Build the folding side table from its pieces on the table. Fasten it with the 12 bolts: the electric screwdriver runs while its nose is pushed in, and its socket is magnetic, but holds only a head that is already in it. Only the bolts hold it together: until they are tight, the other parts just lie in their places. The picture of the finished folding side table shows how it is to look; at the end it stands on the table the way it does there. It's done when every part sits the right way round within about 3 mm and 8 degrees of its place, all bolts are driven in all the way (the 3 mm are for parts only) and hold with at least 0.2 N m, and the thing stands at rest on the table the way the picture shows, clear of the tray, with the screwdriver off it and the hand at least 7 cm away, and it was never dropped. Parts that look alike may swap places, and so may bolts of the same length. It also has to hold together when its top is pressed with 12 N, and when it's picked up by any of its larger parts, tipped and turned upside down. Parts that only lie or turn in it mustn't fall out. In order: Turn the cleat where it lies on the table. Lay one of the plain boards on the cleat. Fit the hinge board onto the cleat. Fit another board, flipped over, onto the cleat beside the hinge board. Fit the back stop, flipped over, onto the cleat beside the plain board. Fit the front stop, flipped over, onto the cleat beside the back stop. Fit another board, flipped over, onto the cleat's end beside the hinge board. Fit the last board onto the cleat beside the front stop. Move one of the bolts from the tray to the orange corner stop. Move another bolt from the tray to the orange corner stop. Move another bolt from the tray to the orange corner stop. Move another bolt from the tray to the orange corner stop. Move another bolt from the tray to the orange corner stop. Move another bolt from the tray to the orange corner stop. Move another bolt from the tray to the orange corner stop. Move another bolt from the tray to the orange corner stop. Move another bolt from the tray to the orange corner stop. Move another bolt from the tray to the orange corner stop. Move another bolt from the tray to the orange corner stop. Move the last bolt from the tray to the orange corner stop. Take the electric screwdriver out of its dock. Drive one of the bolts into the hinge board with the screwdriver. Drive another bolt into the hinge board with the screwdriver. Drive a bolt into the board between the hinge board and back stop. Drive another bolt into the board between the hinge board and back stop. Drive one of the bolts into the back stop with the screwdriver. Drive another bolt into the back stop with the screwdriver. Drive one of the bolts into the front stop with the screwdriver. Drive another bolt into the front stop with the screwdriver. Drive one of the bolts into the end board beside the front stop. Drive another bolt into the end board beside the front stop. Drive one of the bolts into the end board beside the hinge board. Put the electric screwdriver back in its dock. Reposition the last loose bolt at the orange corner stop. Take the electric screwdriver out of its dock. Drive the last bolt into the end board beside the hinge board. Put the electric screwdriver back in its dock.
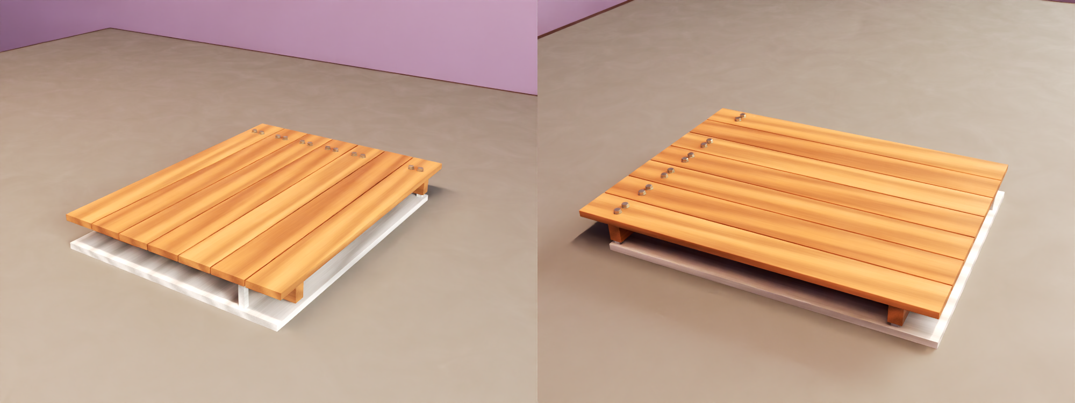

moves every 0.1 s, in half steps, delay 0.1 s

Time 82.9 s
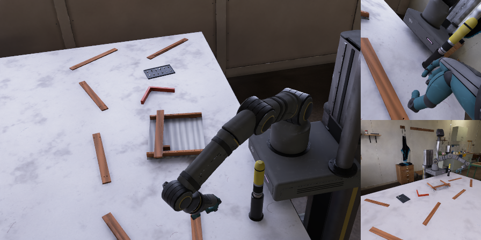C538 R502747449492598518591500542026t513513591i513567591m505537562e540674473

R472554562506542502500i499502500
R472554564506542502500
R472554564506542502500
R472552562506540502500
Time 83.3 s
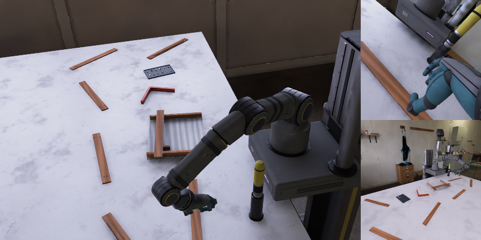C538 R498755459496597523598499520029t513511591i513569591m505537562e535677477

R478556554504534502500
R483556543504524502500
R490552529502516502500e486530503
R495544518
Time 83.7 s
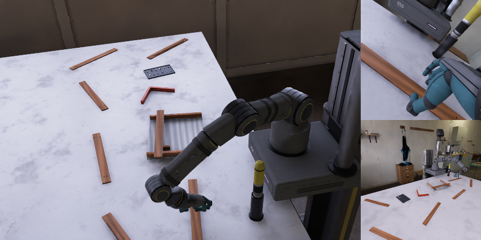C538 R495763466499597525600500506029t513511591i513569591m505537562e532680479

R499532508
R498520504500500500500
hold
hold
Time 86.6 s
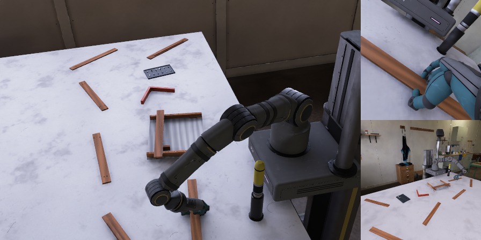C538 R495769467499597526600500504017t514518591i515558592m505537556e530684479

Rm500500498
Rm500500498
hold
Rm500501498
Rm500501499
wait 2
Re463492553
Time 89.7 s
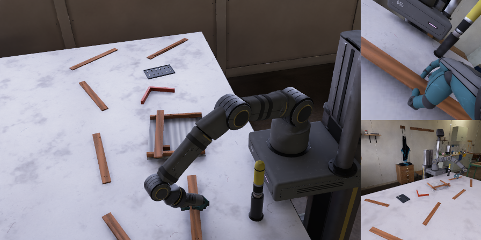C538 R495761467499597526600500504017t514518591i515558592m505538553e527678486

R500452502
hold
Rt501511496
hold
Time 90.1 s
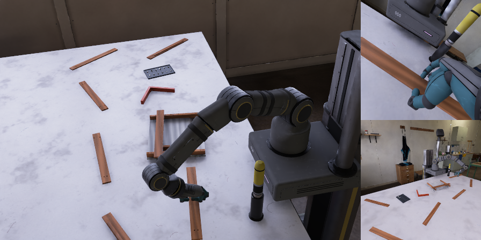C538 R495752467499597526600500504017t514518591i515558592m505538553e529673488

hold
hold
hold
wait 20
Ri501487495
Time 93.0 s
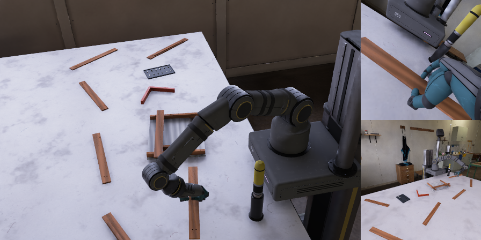C538 R495752467499597526600500504017t515518591i514558592m505538553e529673488

hold
hold
hold
Rt500511495
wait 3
R500496502
R500490502
R500482502
R500478502
R500478500
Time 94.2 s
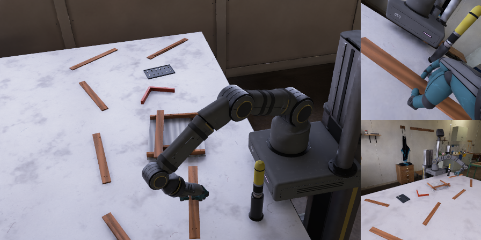C538 R495751467499597526600500504017t515518591i514558592m505538553e529673488

hold
Rt499511495
hold
R500498502
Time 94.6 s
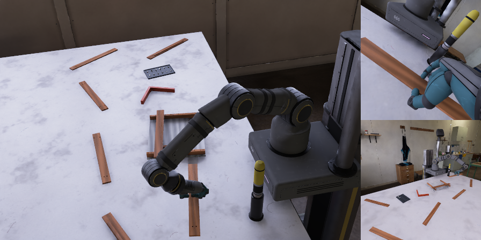C538 R495749467499597526600500504017t515518591i514558592m505538553e529671488

hold
hold
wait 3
B500496500
B500485500
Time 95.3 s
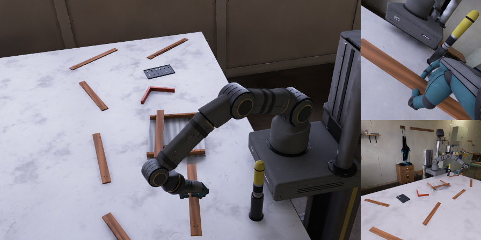C538 R495749467499597526600500504017t514518591i514558592m505538553e529671488

B500471499
B500458499
B500447499
B500439499
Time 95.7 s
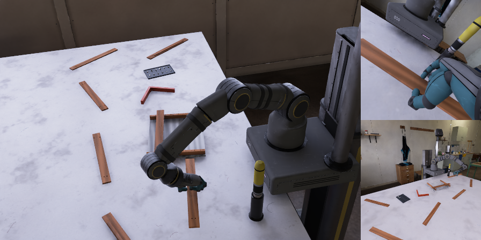C538 R493749480499597526600500504017t514518591i514558592m505538553e527671504

B500433499
B500431499
B500433499
B500438498
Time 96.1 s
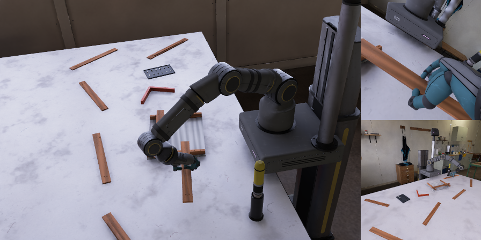C538 R488749506499597526600500503017t514518591i514558592m505538553e522671530

B500446499
B500456499
B500469499
B500483499
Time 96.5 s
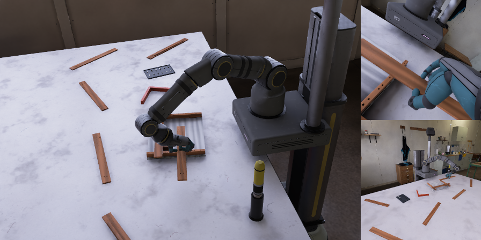C538 R485749525500597526600500503017t514518591i514558592m505538553e519671546

hold
hold
hold
hold
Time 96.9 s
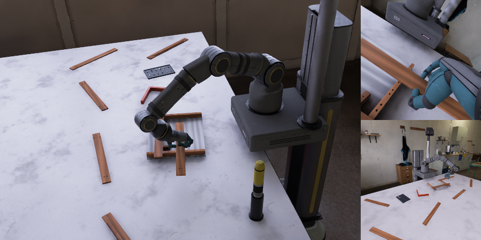C538 R484749529500597526600500503017t514518591i514558592m505538553e518671550

hold
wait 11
R498498504
R489494515
R478490530
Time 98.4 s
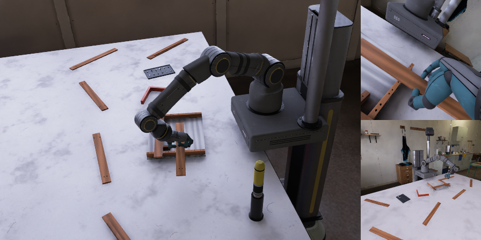C538 R484749529500597526600500503017t514518591i514558592m505538553e518671550

R458484553
R441480574498500500500
R428482593
R421486604500502500500
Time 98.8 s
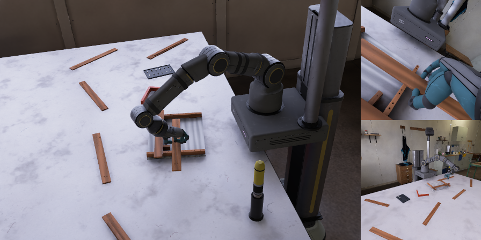C538 R479747535500597526600500503017t514518591i514558592m505538553e517672553

R421492606t500511496
R425498601
R437508582500502500500
R454520561
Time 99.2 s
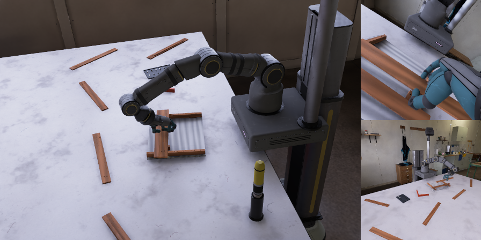C538 R467745551500597525600500502017t514518591i514558592m505538553e511677559

R474526536
R487526519
hold
R498508504
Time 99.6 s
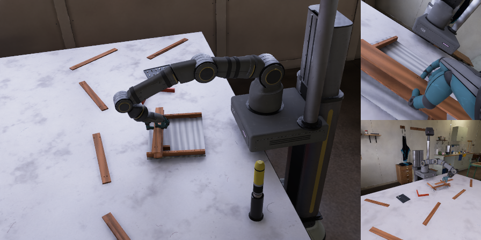C538 R461749559500597525600499501017t514518591i514558592m505538553e508685563

hold
hold
hold
hold
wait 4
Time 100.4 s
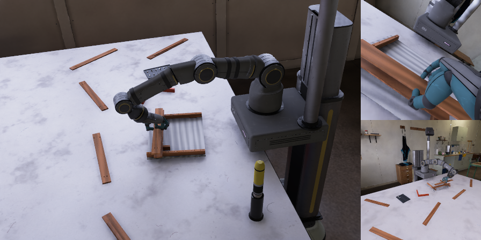C538 R461750559500597525600500501017t514518591i514558592m505538553e508685563

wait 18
R500502500
R500506502502500500500
R502512502
R502520504504500500500
R502526506504500500500
R501530508504500500500
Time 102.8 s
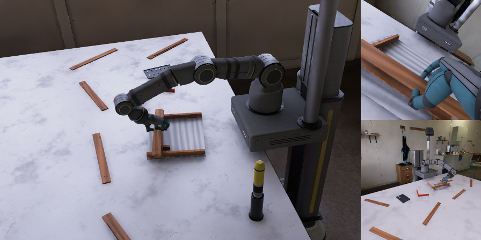C538 R461752559500596527600499501017t514518591i514558592m505538553e508687562

R501532508504500500500
R498530506
R498524504502500500500
R500518502
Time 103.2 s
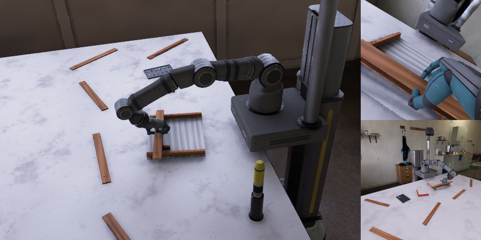C538 R461757560500596529600499501017t514518591i514558592m505538553e507690562

R500510502
hold
hold
hold
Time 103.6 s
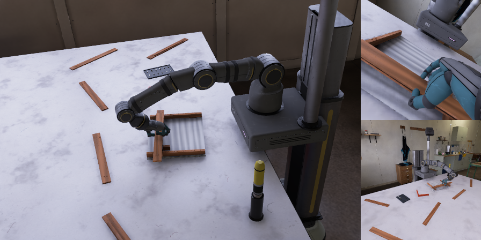C538 R461759560501596529600499501017t514518591i514558592m505538553e507691562

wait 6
R500500502
R502502500
R502504500
R500504500
R500504500
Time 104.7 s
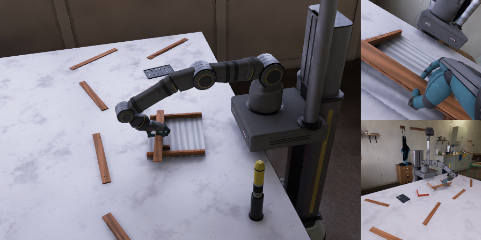C538 R461759560501596529600499501017t514518591i514558592m505538553e507691562

R500506502
R500506502
R500506502
R500498502
hold
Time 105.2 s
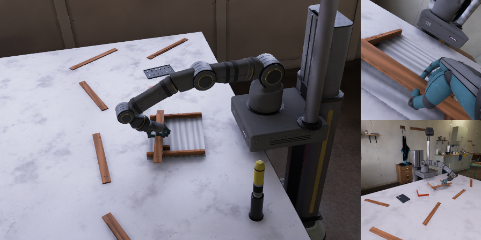C538 R461760560500596529600499501017t514518591i514558592m505538553e507692562

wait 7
Rt500506498i501492497
Rt500501500i500499500
Rt500499500i500501500
Rt500498500i500502500
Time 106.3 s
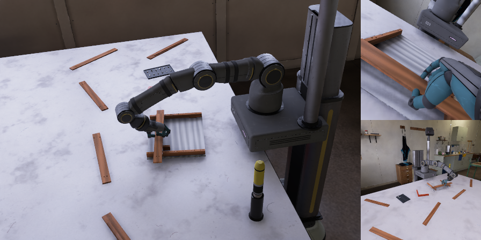C538 R461760560501596529600499501017t514518591i514559593m505538553e507692562

Rt500497500i500502500
Rt500497500i500503500
Rt498493500i499508499m500499503
Rt499492501i499510500m500499506
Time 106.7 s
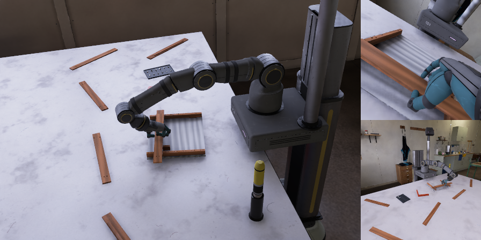C538 R461760560501596529600499501022t514515591i514562593m505538553e507692562

Rm500498506
Rm500500505
Ri500501500m500500504
hold
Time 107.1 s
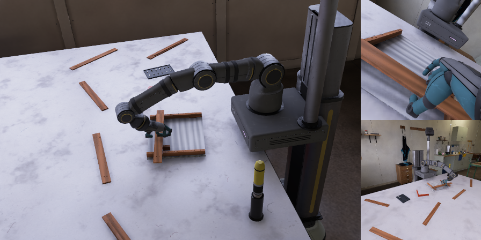C538 R461760560501596529600499501033t513508592i513571593m505536560e507692562

hold
Rt500501500m500500501
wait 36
R500484500
R498452500
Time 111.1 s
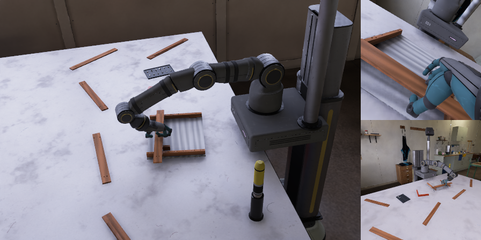C538 R461759560501596529600499501032t513508592i513571593m505536562e507692562

R498436500
R500446500
hold
hold
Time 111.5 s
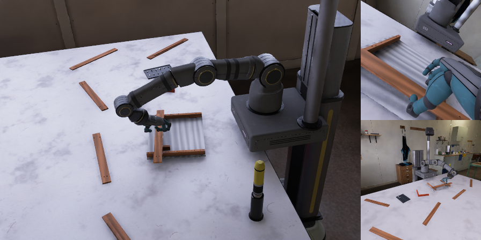C538 R461751560500596529600499501032t513508592i513571593m505536562e507687562

R500496502
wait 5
Rt500499501i499501502
Rt501496507i499506508
Rt502489511i500513511
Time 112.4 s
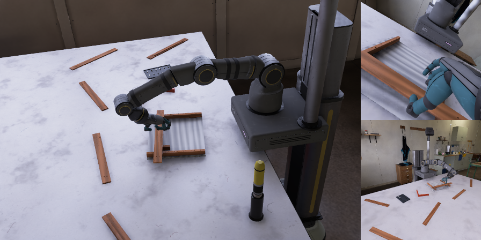C538 R461751560501596529600499501034t513508593i512572594m505536562e508686562

Rt500485509i501512509
Rt501486504i501508504
Rt500492500i501504500
Rt499497499
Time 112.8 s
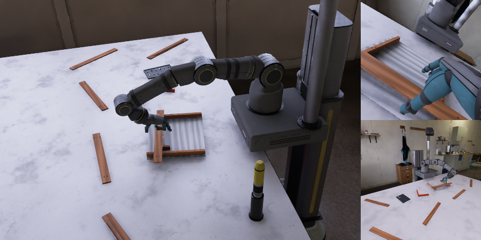C538 R461751560501596529600499501058t514491604i513587604m505536562e508686562

hold
Rt499499500
hold
hold
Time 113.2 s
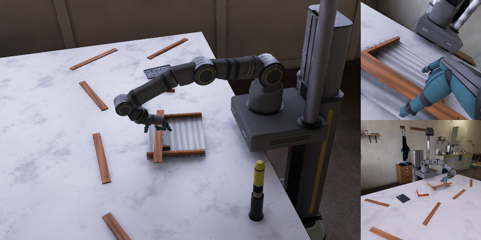C538 R461751560501596529600499501060t513489603i513587605m505536562e508686562

B498501500
B489504500
B475510500
B460515500
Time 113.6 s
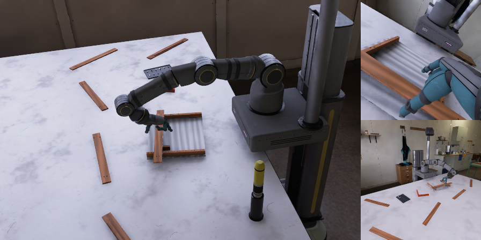C538 R465751560501596529600499501060t513489603i513587605m505536562e512686561

B450519500
B447520500
B451520500
B460516500
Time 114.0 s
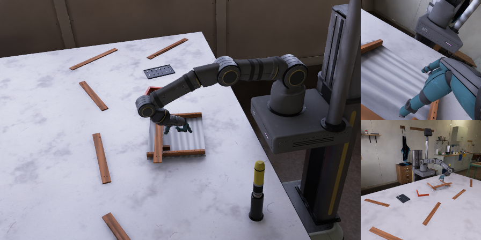C538 R484751556500596529600499501059t513489603i513587605m505536562e528686558

B474510500
hold
hold
hold
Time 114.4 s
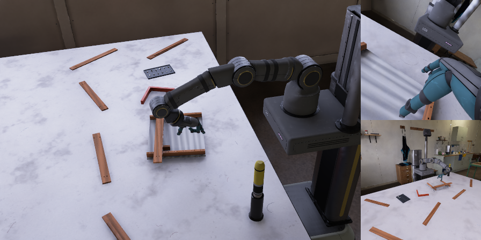C538 R494751554500596529600499501059t513489603i513587605m505536562e540687556

hold
hold
hold
hold
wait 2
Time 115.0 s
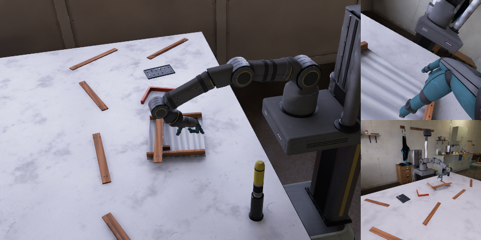C538 R493751554501596529600499501059t513489603i513587605m505536562e540686556

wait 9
R500500502502502502500t500504502i500495501
R498498502506506506500t500510502i500490501
R494498504513512511500t500511501i500489500
R490498507523520518500t500512500i500493499
R489496509532528526500t500510499i500499499
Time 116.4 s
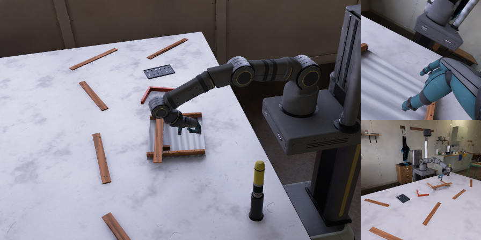C538 R493751554499595533600502498043t513500605i513575606m505536562e540686555

R487494509538534533500t500503500i500496500
R485492509541538539500i500499500
R482492507541540541500t500506500i500492500m500500499
R482490507541542543500t501515499i501486499m500500497
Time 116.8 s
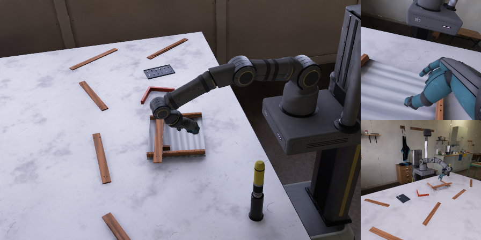C538 R490750556490583554595524481035t513506605i513571605m505536562e541684553

R480490505539544545500t501522497i501480497
R482490503537544548500t499497500i499505500m500500501
R482492501535544548500t499490501i499512501
R482492499531544550500
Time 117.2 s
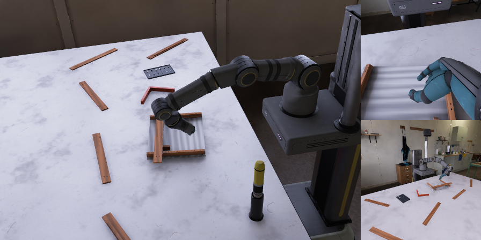C538 R488748557487569571582548469020t513517604i513563605m505536561e543683550

R482494497529544550500
R482494497526544552500
R482492495524544553500
R481492493520544553500
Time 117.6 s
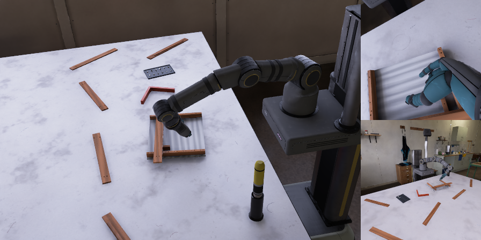C538 R485747557489553584557573462032t512508605i513570605m505536562e544682547

R481492489518542553500
R481492487516542553500
R481492485514542555500
R481494485510542555500
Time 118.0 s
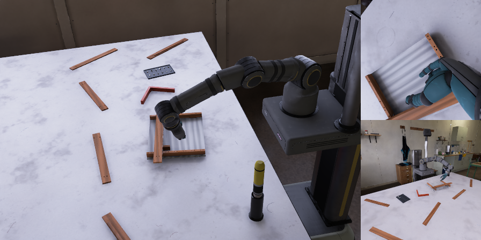C538 R482745556496542591525588461032t512508605i513570605m505536562e546680544

R479496485506542556500
R479498481504540556500
R476500478500542558500
R476502476498542558500
